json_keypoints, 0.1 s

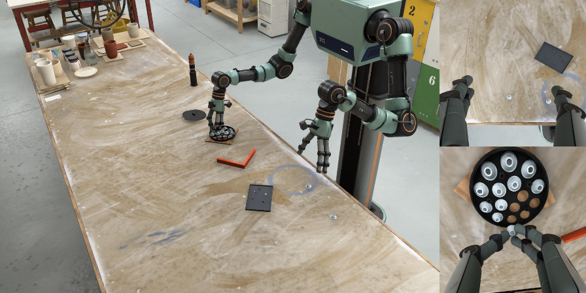R 566 -281 61, 30 14 -94, -18 98 9, 3, tips 0 -13 146, 12 10 147, -12 4 146. L 503 359 257, 36 10 -93, -14 -98 -16, 126, tips 0 75 145, 12 -74 147, -12 -74 147. Base. Camera 1250 1246 1108, -35 -75 -57, -89 46 -6
{"right": {"points": [529.8, -297.4, 174.2, 568.4, -292.0, 60.1, 564.2, -269.1, 62.2], "thumb": [0.0, -13.4, 145.5], "index": [11.5, 10.3, 147.4], "middle": [-11.5, 3.8, 146.4]}, "left": {"points": [459.8, 347.1, 368.1, 492.5, 288.1, 244.9, 513.1, 430.7, 268.7], "thumb": [0.0, 75.1, 145.5], "index": [11.5, -74.1, 146.5], "middle": [-11.5, -74.1, 146.5]}, "base": [0.0, 0.0, 0.000]}

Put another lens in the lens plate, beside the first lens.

{"right": {"points": [528.9, -297.2, 166.7, 567.9, -289.6, 53.0, 564.4, -270.0, 54.9], "thumb": [0.0, -11.3, 144.0], "index": [11.5, 6.6, 146.1], "middle": [-11.5, 2.9, 145.8]}, "left": {"points": [459.8, 346.9, 368.1, 492.4, 287.9, 244.9, 513.1, 430.6, 268.7]}, "base": [-0.1, 0.1, 0.000]}
